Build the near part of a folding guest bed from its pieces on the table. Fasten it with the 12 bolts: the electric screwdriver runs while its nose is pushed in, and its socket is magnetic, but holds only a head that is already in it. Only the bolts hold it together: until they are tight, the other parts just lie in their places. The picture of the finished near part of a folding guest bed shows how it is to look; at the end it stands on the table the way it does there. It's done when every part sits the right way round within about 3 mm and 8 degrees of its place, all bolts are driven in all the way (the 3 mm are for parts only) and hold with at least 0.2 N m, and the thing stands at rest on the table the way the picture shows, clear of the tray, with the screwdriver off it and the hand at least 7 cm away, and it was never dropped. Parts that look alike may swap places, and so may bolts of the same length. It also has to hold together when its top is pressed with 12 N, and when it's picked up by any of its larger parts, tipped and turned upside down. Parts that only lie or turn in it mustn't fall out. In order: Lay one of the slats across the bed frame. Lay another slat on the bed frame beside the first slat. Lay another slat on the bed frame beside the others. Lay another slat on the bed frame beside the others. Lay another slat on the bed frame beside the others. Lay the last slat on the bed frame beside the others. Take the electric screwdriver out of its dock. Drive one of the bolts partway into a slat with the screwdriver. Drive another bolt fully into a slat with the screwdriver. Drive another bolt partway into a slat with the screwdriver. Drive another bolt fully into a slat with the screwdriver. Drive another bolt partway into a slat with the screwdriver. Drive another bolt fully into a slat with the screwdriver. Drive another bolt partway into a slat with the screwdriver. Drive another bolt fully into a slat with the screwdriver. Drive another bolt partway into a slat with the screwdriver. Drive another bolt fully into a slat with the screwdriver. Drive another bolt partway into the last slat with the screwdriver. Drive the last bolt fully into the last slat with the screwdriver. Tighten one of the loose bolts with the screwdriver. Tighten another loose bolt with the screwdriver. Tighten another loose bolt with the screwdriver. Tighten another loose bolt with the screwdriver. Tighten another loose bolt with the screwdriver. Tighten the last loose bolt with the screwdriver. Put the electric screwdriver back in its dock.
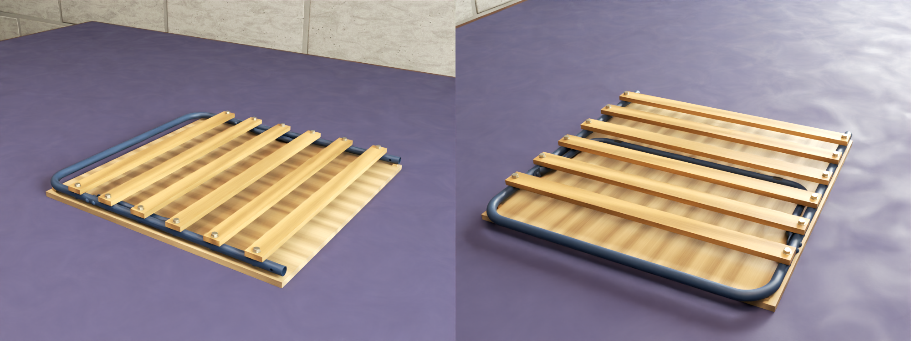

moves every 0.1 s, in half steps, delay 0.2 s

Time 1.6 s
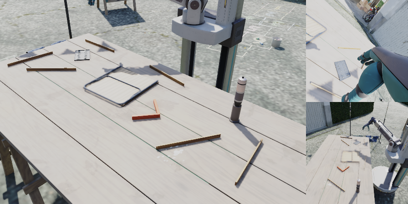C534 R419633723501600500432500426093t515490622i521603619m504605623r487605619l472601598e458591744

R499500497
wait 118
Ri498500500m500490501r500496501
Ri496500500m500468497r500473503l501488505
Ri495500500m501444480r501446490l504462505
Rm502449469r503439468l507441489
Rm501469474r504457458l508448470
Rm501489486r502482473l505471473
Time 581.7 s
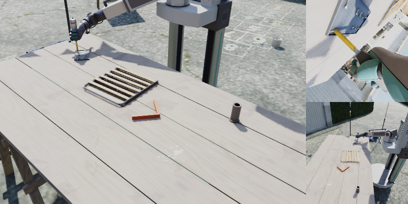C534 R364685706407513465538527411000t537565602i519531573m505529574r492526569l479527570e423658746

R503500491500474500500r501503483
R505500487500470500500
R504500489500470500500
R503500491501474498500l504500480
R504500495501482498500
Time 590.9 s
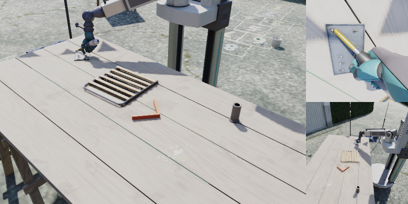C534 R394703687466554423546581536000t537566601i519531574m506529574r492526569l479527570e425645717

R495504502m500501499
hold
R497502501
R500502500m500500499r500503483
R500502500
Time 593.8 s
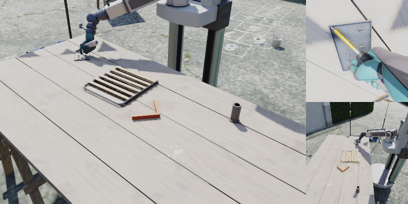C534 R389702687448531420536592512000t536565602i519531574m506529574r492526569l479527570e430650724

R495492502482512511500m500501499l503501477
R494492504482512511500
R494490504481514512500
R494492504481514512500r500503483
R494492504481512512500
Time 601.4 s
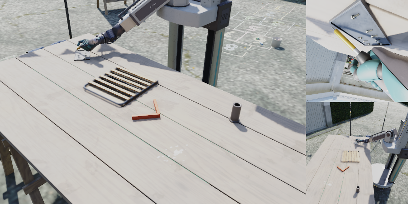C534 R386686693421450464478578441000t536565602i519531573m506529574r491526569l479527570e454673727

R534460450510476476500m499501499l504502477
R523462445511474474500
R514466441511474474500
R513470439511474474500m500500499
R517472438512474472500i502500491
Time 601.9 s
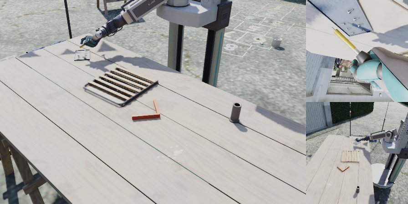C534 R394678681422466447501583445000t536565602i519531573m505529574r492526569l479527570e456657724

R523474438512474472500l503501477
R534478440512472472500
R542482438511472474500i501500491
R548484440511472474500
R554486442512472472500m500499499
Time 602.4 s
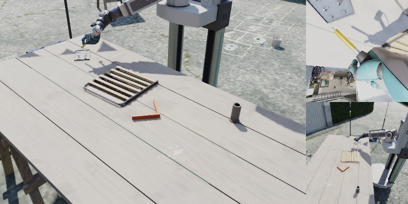C534 R400672665431489428532584457000t536565602i519531574m505529574r492526569l479527570e451643716

R559490444512472472500r501503483
R566492444511472474500
R573494447511472474500t497504497
R576496450512472472500l503501477
R580502453512472472500r500503483
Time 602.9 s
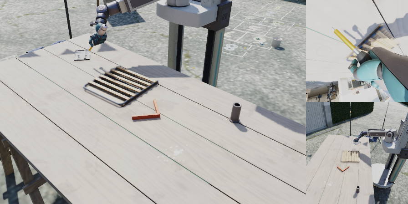C534 R416670650450510414558577475000t536565602i519531573m505529574r492526569l479527570e450634706

R581506454512472472500
R576508452511472474500t498503499
R566508449511472474500i500500491
R557512446512472472500
R551518444512472472500m501500499
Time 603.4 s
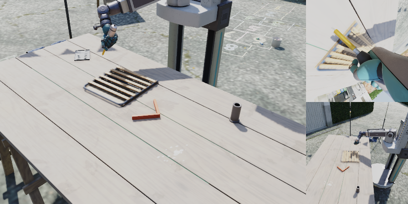C534 R438671638476528407578563498000t536566601i519531573m505529574r492526569l479527570e453631694

R542524451510476476500
R535526461508480482500
R521526476504486489500r499503483
R508526488502494494500i501500491
R501520496t498503499
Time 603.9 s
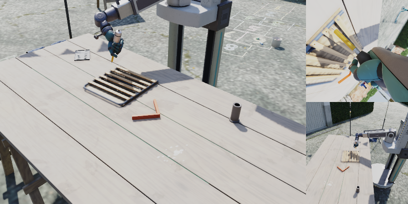C534 R451677625502538408587546521000t536566601i519531573m506529574r492526569l479527570e449636678

R500514500m499501499
hold
hold
Rm500500499r500503483
hold
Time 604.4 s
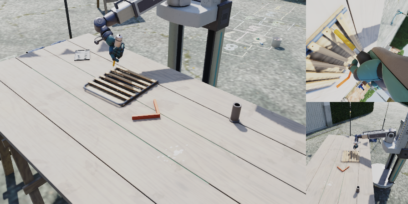C534 R453682624505538408587543523000t536565602i519531573m505529574r491526569l479527570e448640675

R498500499504500501500
Rt498503498
hold
hold
Rm500499499
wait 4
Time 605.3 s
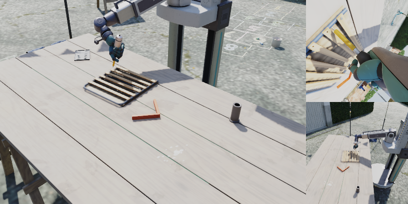C534 R453682624505539408587544523000t536565602i519531573m505529574r492526569l479527570e448640675

Rm501500499
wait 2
Rr501503483
hold
Rm500500499
Rr500503483
Ri502500491
Rm499500499
R499498497
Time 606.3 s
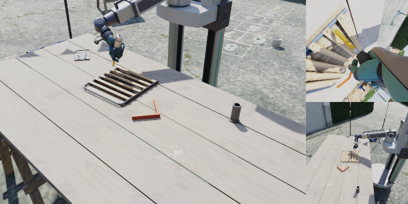C534 R453682624505539408587544523000t536565602i519531573m506529574r492526569l479527570e448640675

R495500490i501500491
R493502485
R493504485
R493506489
R496506494
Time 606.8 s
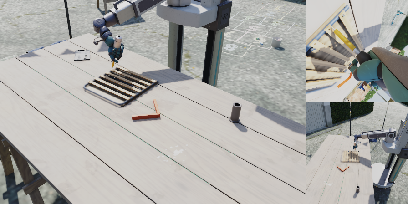C534 R452683621505539408587544524000t536565602i519531573m505529574r492526569l479527570e447640673

R497504497r499503483
R500502500
R500500500
Rm501501499
R499500497i500500491
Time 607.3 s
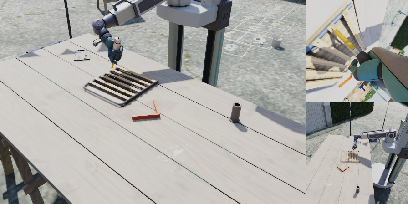C534 R452684620505539408587544523000t536565602i519531574m505529574r491526569l479527570e447642672

R499500497r500503483
R499498497
R497496501499498497500m500500499
R498494506498498495500
R495494509494500492500
R492492510491500490500m500499499
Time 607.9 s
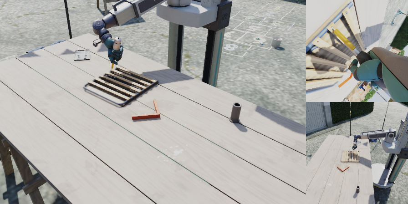C534 R451684620506539408587543524000t536565602i519531573m506529574r492526569l479527570e446642671

R488490511489500488500
R485490512487500487500
R483490511487500487500i501500491
R483490513488500485500
R485492514488500485500
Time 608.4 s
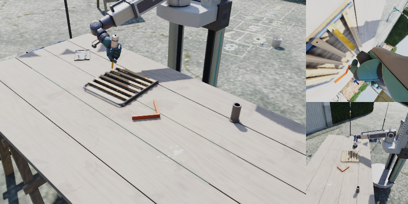C534 R449682622509530405591537520000t536565602i519531573m506529574r492526569l479527570e442645676

R486494516487500487500
R487494514487500487500t499502499
R490494511491500490500m499500499
R494496506496500494500
hold
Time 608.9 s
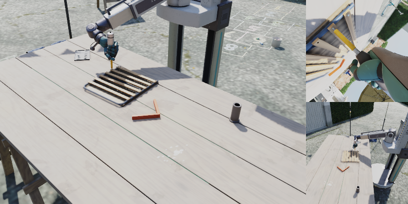C534 R446679626512516402595528516000t536565602i519531573m506529574r492526569l479527570e436651681

R498500499502500501500
hold
hold
Rm501500499
R499500502r501503483
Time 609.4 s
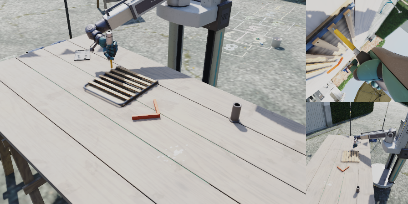C534 R445679626512513402595526515000t537565602i519531573m505529574r492526569l479527570e435653682

R501502503t498503499
R501506503
R500506500r500503483
R501502503
R502502505t498503498
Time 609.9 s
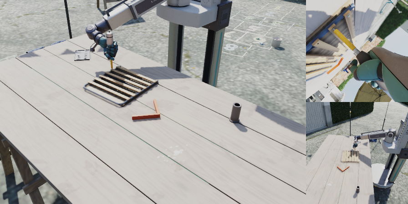C534 R445680627512513402595526515000t537565602i519531573m506529574r492526569l479527570e435653682

R499502502
R495502496
R494500494
R494500494
R497500497
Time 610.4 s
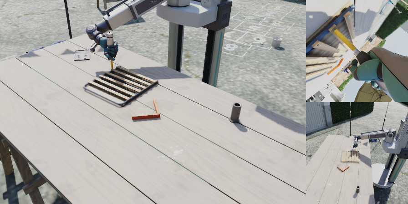C534 R446680627512514402595526515000t536565602i519531574m506529574r492526569l479527570e435653682

R499500502
R502500505
R502500505
R499500502m499501499r499503483
R496500499
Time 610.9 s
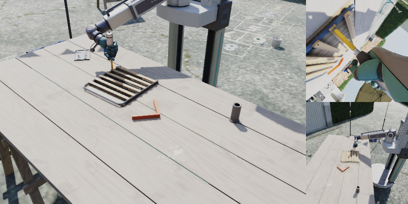C534 R446680627512514402595526515000t536565602i519531574m506529574r492526569l479527570e435653682

R493500495
R494500494m500500499
R497500497i502500492r500503483l504502477
R499500502t497503498
R501500504
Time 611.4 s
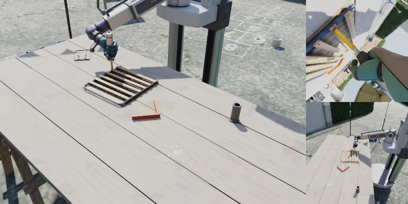C534 R445680627512514402595526515000t536565602i519531573m505529574r491526569l479527570e435653682

hold
Rt498503499i501500491m501499499l503501477
R498500499
hold
hold
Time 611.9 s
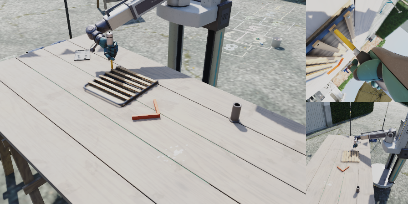C534 R446680627512513402595526515000t536566601i519531574m505529574r492526569l479527570e435653682

R498500499
hold
Ri500500491
hold
R498500499
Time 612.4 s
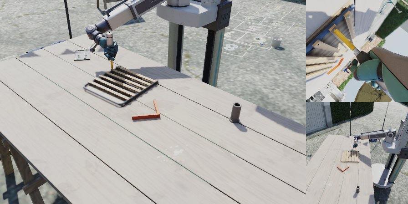C534 R446680627512514402595526515000t536565602i519531574m506529574r492526569l479527570e435653682

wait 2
Ri501500491r501503483
Rm499500499
hold
R498502499
Rr500503483l503501477
R498504499
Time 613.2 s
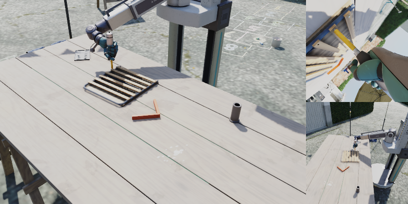C534 R446680627512514402595526515000t536565602i519532574m505529574r492526569l479527570e435653682

hold
R498504499m501500499
hold
hold
R500504500
hold
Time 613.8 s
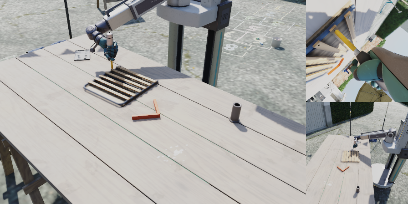C534 R446681627512514402595526515000t536565602i519532574m506529574r492526569l479527570e435654682

Rm500501499
R498502499r500503483
R498504499
hold
Rm500500499
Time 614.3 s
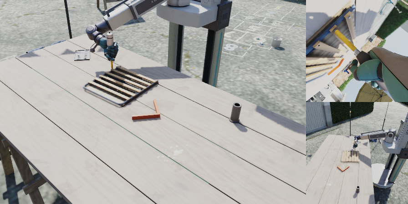C534 R446681627512514402595526515000t536565602i519532574m506529574r492526569l479527570e435654682

hold
hold
R498504499
Rm500499499r499503483
hold
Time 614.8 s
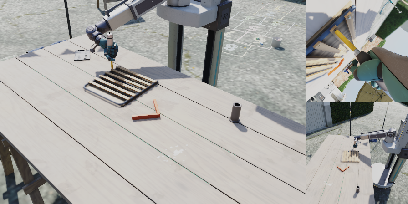C534 R446681627512514402595526515000t536565602i519532574m506529574r492526569l479527570e435654682

hold
R498504499
Ri502500491r500503483
hold
hold
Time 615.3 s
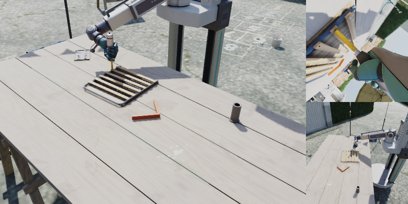C534 R446681627512515402595526515000t536565602i519532574m506529574r491526569l479527570e435654682

hold
Ri501500491
hold
Rr501503483
hold
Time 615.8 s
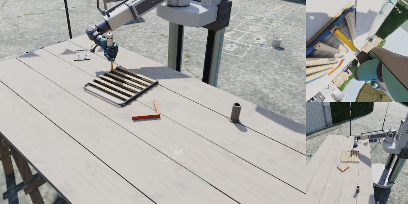C534 R446681627512515402595526515000t536565602i519531574m506529574r491526569l479527570e435654682

hold
hold
Rm499500498
hold
R498504499
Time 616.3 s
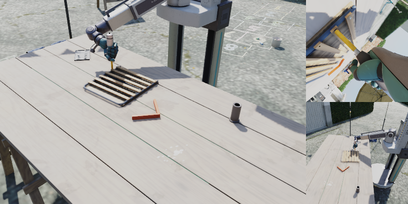C534 R446681627512514402595526515000t536565602i519531574m506529574r492526569l479527570e435654682

Rr500503483
hold
Ri500500490m501500499l504502477
R498504499
hold
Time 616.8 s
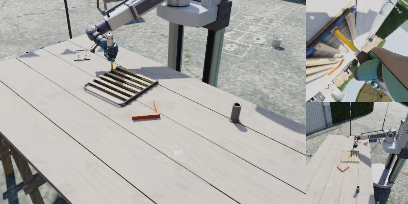C534 R446682627512514402595526515000t536565602i519531574m505529574r492526569l479527570e435654682

hold
R498504499
Rl503501477
hold
hold
